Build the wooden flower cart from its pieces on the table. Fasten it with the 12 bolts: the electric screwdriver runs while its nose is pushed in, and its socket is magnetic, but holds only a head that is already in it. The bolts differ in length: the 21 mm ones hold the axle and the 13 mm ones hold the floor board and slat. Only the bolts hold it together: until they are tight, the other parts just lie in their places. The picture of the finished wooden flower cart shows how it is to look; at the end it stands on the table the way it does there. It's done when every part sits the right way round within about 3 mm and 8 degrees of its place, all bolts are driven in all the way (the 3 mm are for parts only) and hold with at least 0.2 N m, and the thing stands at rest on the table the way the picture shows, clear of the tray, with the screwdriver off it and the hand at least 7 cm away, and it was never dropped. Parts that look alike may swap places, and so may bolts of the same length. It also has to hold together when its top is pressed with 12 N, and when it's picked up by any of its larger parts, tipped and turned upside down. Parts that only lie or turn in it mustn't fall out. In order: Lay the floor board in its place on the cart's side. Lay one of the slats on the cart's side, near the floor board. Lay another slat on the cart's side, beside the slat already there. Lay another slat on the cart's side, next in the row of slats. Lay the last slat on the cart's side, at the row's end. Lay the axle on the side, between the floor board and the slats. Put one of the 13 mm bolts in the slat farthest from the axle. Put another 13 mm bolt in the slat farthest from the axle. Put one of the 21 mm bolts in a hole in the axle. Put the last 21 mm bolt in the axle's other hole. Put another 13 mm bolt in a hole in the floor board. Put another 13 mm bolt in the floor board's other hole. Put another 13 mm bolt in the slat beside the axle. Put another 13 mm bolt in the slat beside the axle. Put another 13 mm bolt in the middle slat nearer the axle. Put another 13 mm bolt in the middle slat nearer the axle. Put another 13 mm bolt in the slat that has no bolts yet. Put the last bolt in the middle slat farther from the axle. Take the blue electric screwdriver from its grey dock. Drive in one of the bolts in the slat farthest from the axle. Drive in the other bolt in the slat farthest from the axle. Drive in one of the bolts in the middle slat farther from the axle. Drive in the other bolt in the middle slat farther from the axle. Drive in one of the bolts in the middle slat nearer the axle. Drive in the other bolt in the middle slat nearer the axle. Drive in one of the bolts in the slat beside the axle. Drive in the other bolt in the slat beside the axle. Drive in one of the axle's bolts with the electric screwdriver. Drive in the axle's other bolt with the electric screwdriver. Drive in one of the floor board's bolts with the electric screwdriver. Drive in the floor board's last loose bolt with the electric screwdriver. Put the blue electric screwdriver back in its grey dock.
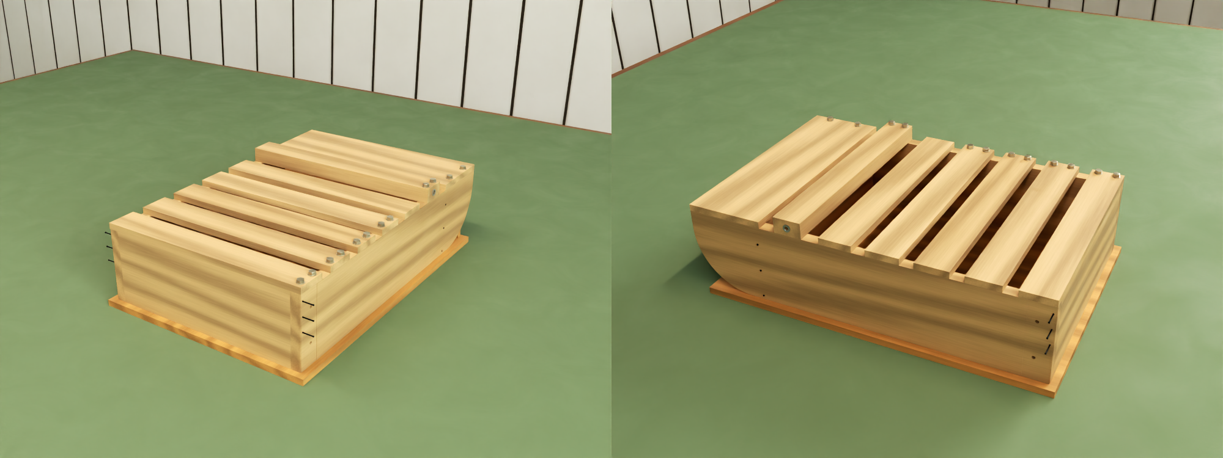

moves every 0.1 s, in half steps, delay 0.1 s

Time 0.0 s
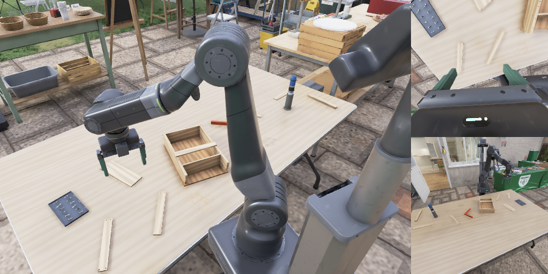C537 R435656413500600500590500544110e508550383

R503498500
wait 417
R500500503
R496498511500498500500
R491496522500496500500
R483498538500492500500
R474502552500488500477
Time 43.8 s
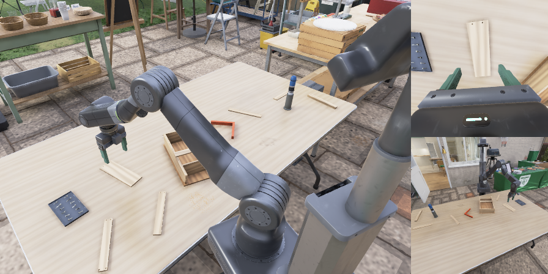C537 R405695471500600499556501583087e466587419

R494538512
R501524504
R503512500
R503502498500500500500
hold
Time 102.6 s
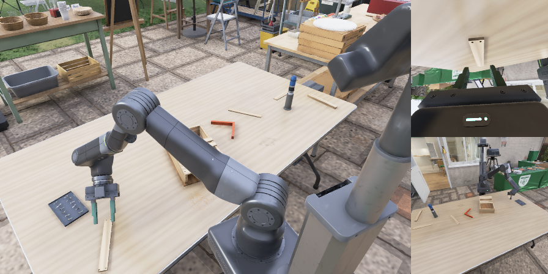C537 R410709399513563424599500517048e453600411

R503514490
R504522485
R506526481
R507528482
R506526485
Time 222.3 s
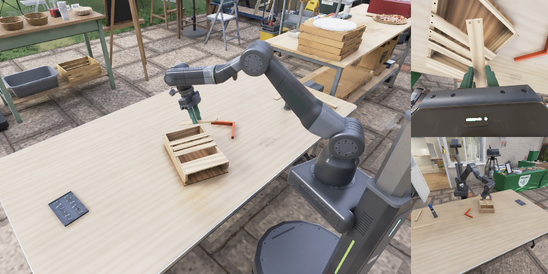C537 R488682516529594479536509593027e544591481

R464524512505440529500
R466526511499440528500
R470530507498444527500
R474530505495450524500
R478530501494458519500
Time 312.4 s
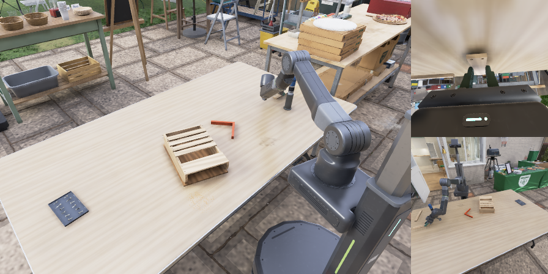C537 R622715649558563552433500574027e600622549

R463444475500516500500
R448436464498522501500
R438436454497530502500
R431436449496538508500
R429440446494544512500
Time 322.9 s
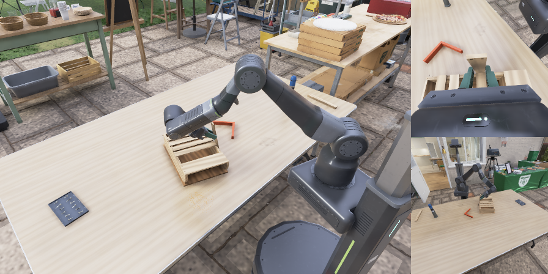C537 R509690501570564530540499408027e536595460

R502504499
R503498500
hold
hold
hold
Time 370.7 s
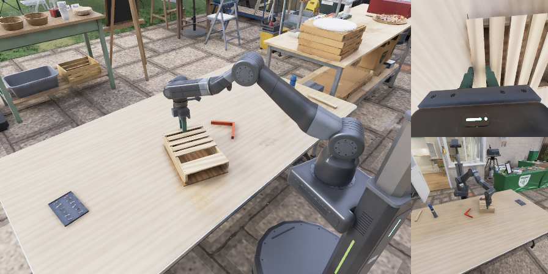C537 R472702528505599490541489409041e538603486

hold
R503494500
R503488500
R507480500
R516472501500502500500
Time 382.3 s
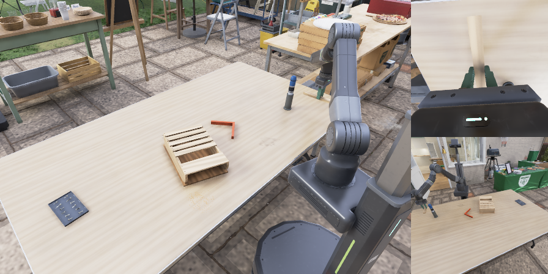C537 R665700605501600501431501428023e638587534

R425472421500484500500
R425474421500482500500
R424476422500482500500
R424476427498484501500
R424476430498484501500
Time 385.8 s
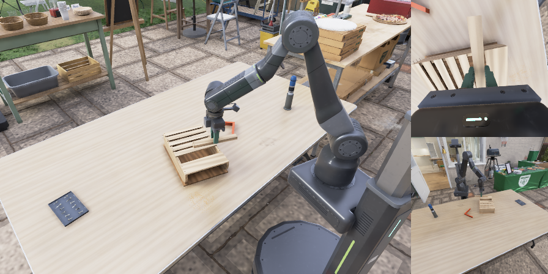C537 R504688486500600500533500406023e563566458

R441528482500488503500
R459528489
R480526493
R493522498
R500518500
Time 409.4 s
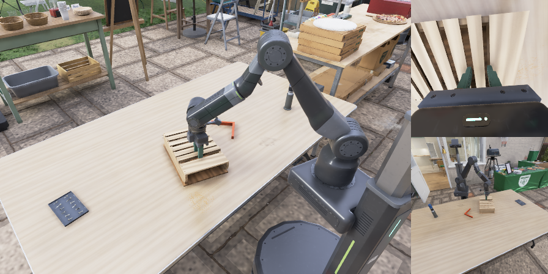C537 R491701481499600500540500408035e552575458

R503498500
R503494500
R503488500
R503482500
R503478500
R503474500
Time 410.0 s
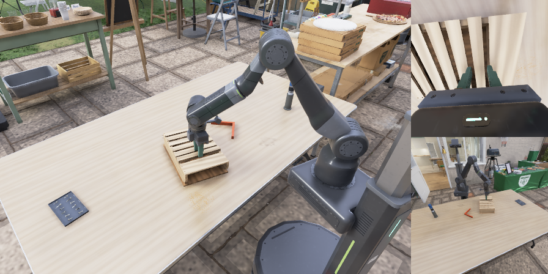C537 R491698482499600500540501408035e553574458

R504474499
R504478499
R503484500
hold
hold
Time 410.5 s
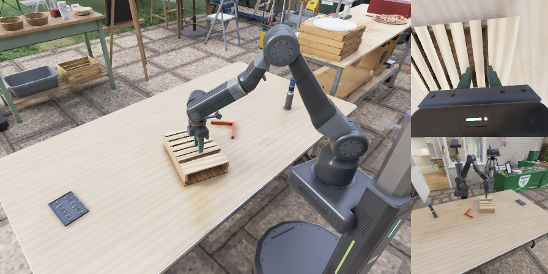C537 R492693482499600500540501408035e556572457

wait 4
R502496499
R502488499e500490500
R503474500e500476500
R503468500e498468501
R503476500
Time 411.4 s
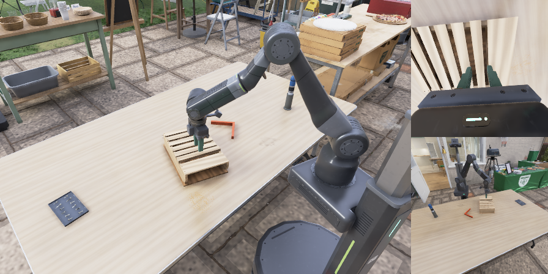C537 R492690482499600500540500408035e556569457

hold
hold
hold
hold
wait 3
B500505500
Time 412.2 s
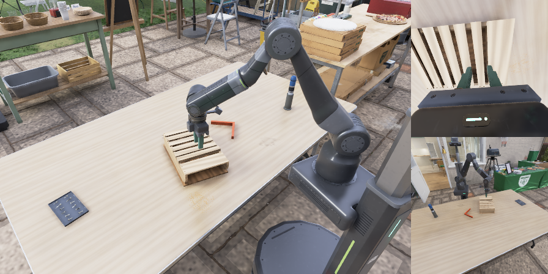C537 R492688482500600500540500408035e556566457

B500513500
B500522500
B499531500
B499539500
B499547500
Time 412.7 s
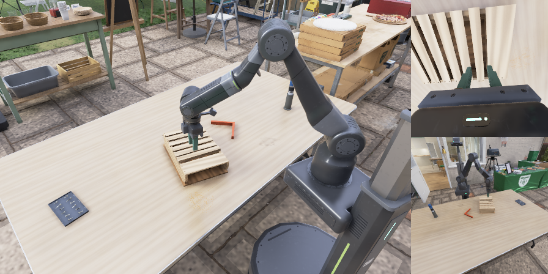C537 R483688477499600500540500408035e544567451

B499553500
B499559500
R502498499 B499564500
B499567500
B499569500
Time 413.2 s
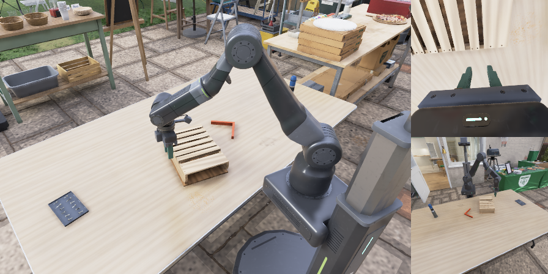C537 R455688463499600500540500408035e516567436

B499571500
B499571500
B498570501
B498567501
B499563500
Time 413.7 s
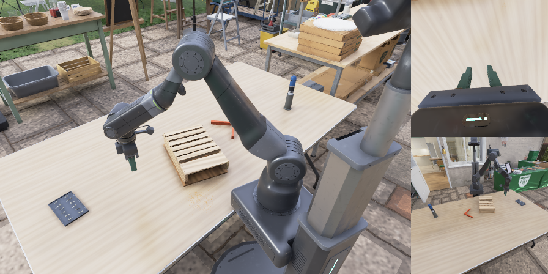C537 R422688445500600500540500409035e483566419

B499559500
B499553500
B499546500
B500538500
B500530500
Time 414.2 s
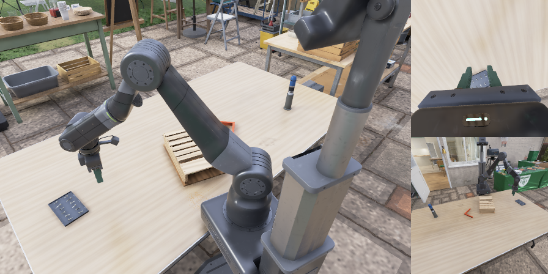C537 R398688433500600500540500408035e463566408

B500522500
B500513500
hold
hold
hold
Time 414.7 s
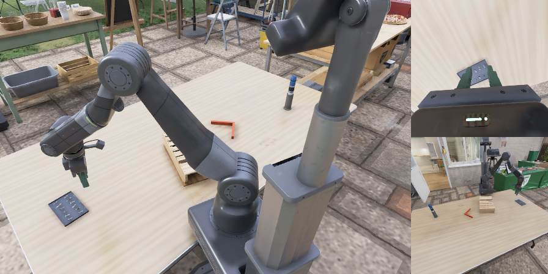C537 R389688428500600500540500408035e454566404

hold
hold
hold
hold
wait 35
R497500500498498504500
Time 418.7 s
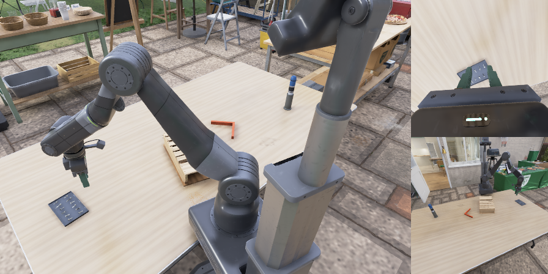C537 R389688428500600500540500408035e454566404

R492500499496496508500
R483506498494494515500
R472512496490492523475
R462522493484488532500
R457530493479484538500
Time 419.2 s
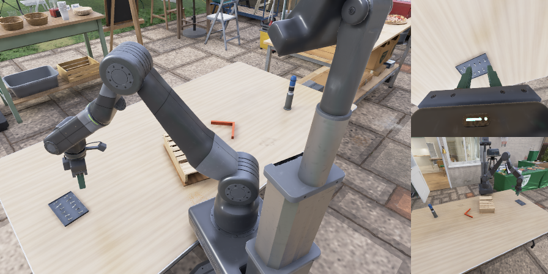C537 R384690427486599493545500411035e454567405

R455536494477484542500
R458540494475482544500
R464542492473482543500
R470542490470482543500
R474540492472484539500
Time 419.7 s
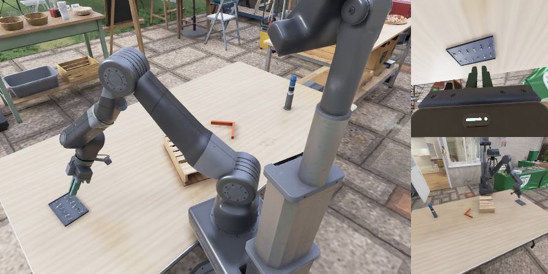C537 R372702425452580465560500420010e447577420

R476540495475486534500
R482534496479488526500
R492528496483492520500
R499518496490496513500
R503512498
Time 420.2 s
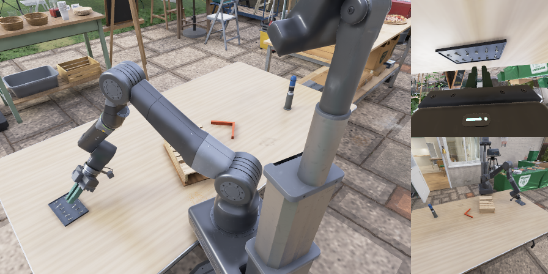C537 R368711424441563449566501425010e441589431

R503504498498498501500
hold
hold
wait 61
R502500499
R495508494
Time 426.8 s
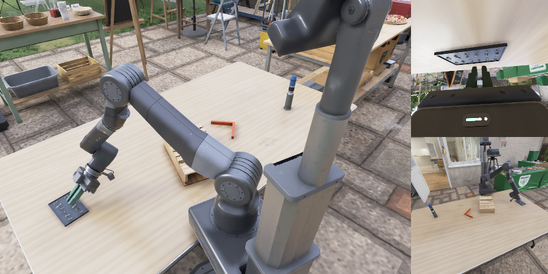C537 R368712424441561447567500426010e440591433

R489516488
R485520484
R484520482
R484516482
R488514484
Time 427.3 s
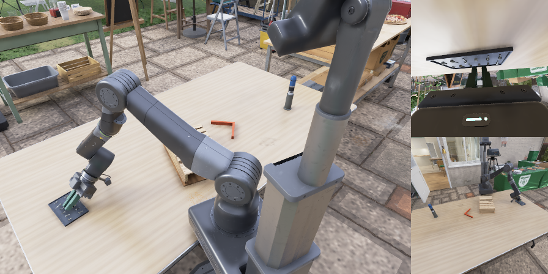C537 R364717420441561447567500426010e437595432

R493510490
R496506495
hold
hold
hold
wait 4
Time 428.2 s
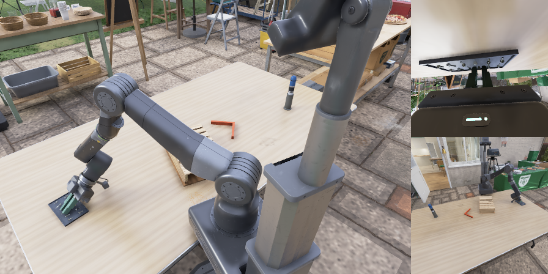C537 R362719419441561447567500426010e435598430

hold
hold
hold
hold
hold
hold
hold
hold
hold
hold
hold
hold
R503502500502500499490
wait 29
R502500499
R502496499
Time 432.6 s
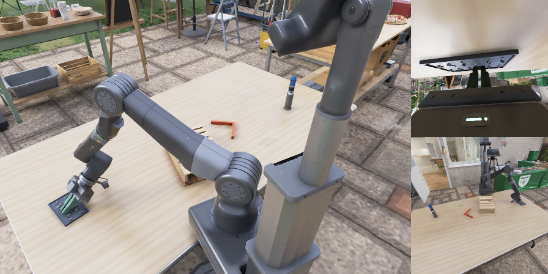C537 R362719419441562447567501426006e435598430

R503488500
R509474506500498497500
R516462515504496495500
R528454527510494490500
R539448535515492486500
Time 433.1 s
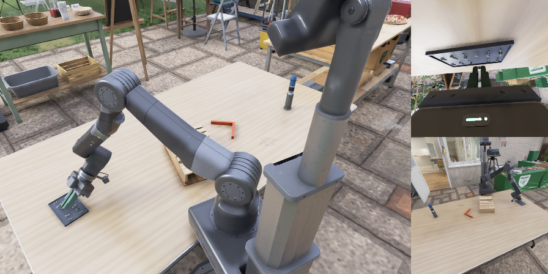C537 R365712422445566448569500428006e439591429

R553448547518488481500
R563450560522484479500
R567452569523484478500
R571454574525484476500
R575460576528484477500
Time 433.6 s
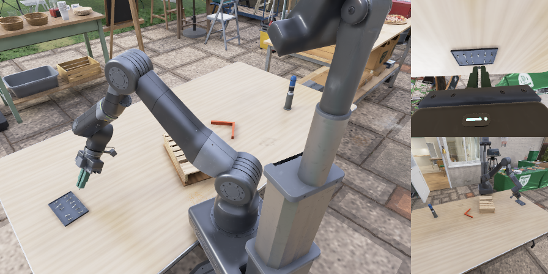C537 R379700437463581455577500436006e448579429

R575464576529484478500
R576468578527484479500
R576472580527484479500
R577476582528482481500
R577480585530482480500
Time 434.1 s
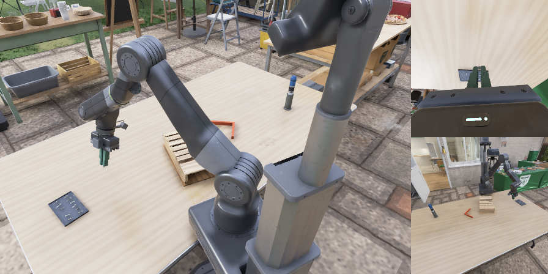C537 R398691458484595474585500448006e457570429

R578482586531484481500
R578486589530484483500
R578488586531484484500
R577492582532482486500
R577492582532482486500
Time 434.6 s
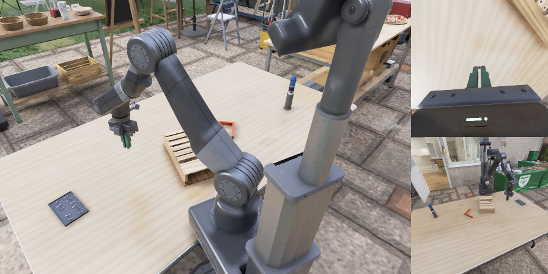C537 R418688481501600499592499461006e464566432

R578494586532484486500
R578498589533484487500
R574504587533482490500
R570514583533484490500
R566522578531486491500
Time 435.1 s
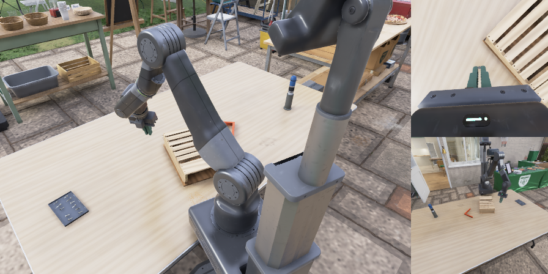C537 R439688507510594532597498476006e470565439

R554526565528486494500
R543526550522488496500
R527526529513492498500
R516526515
R511518504
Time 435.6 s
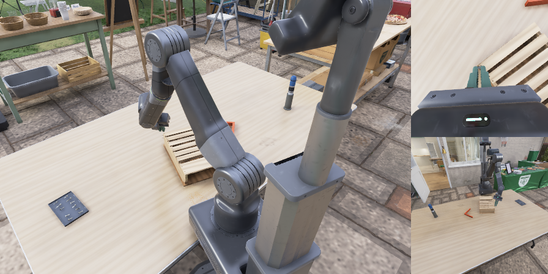C537 R448695518510588547599498484006e472569448

R506510501
hold
R502500499
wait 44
R503500500
R502504503
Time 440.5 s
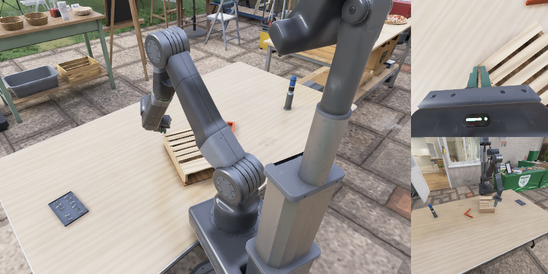C537 R449697519510588547599498484006e472570449

R502506503
R503504500
R502504499
R502504499
R502504499
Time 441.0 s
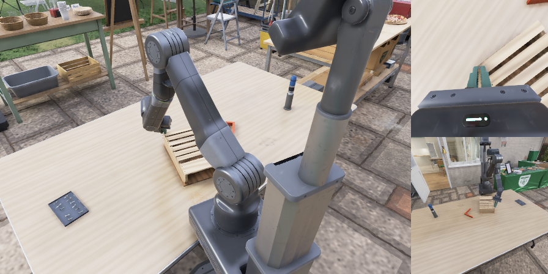C537 R449698519510588547599498484006e472571450

R502500496
hold
R503498498
R504498499
hold
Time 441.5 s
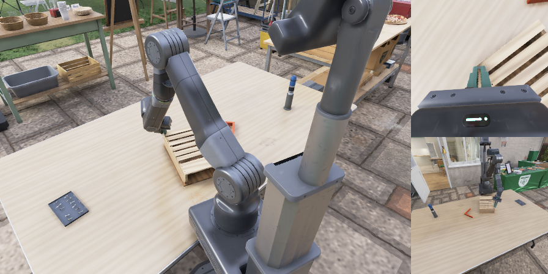C537 R449698519510588547599498484006e471571450

R503498500
R501500502
hold
R500500500
R499500498
R498500497
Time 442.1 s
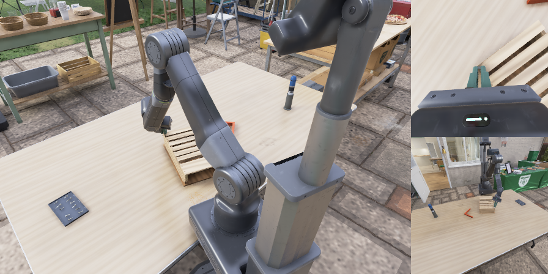C537 R449698519510588547599498484006e471571450

hold
R503502498
hold
R503504500
R501506502
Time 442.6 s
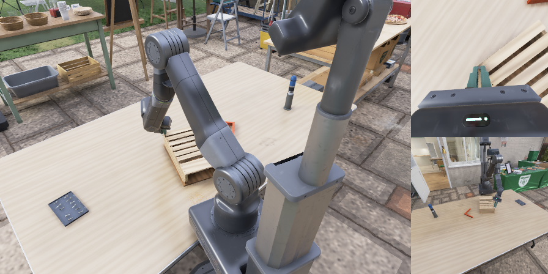C537 R449699519509588547599498484006e471571450

hold
hold
R502496499
hold
hold
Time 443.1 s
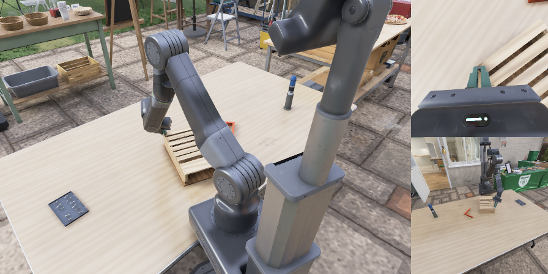C537 R449699519510588547599498484006e471572451

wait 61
R502498499500500500514
R502498499500500500504
hold
hold
hold
hold
hold
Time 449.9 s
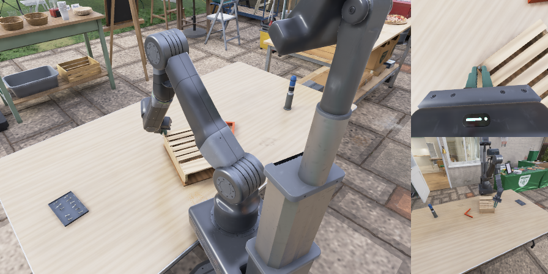C537 R449699519510588547599498484010e471572451

R502494499
R500490500
R494482492498502501500
R487476482493504500500
R477470470487506502500
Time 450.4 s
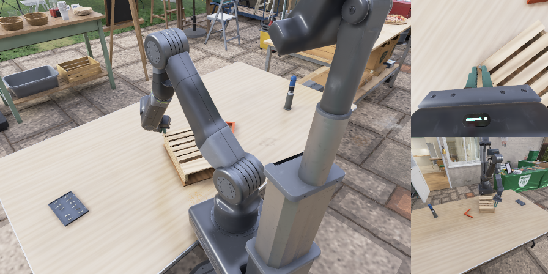C537 R448697519510588546599498483010e471571449

R466470455481508504500
R455476441475510507500
R444482429469512509500
R436488423467512510500
R437492420467514510500
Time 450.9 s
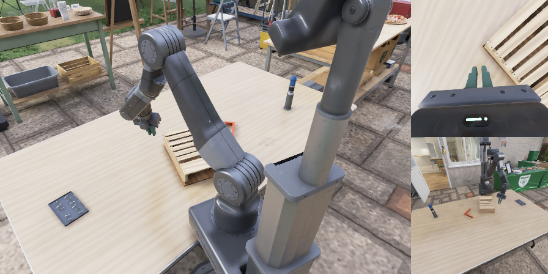C537 R435691502507597522597499474010e469566439

R440498420466514511500
R441502422466514511500
R439504423467514513500
R435506424468514514500
R435508424468514514500
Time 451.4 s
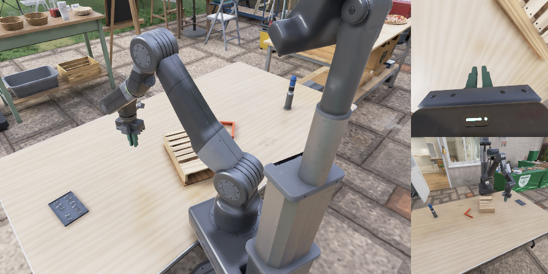C537 R418691481497600492593499463010e464568436

R438510424466514515500
R440512425468514517500
R439516426469514516500
R438520424469514516500
R439522426469514519500
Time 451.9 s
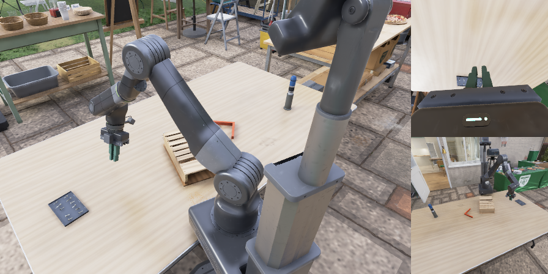C537 R402694463484593468588499453010e459572435

R440522427470514520500
R440524430470514520500
R439528433472514519500
R441532435473514521500
R447538443474512519500
